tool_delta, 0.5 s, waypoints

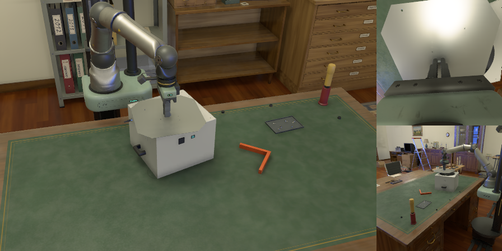R -62 829 1275, 0 100 0, -26 0 97, 8. Base. Camera 1065, 1 57 82, 100 -2 0

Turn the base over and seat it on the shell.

R499497500500500471492
